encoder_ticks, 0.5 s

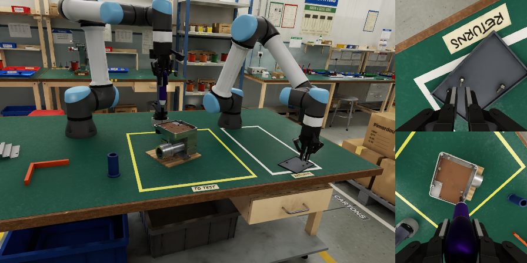R joints 33 -8 99 93 89 -12, 356 -63 336, 2 2 -100, 70 -71 -1, 34. L joints -25 21 112 134 90 130, 604 528 49, 0 0 -100, -42 -91 0, 11. Camera 1445 -292 544, -88 32 -36, 32 95 7
2425,1963,3176,3107,3064,1915,34,1762,2288,3327,3568,3072,3524,11

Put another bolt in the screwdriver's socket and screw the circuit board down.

2425,1963,3183,3114,3064,1915,24,1762,2293,3329,3576,3072,3524,14
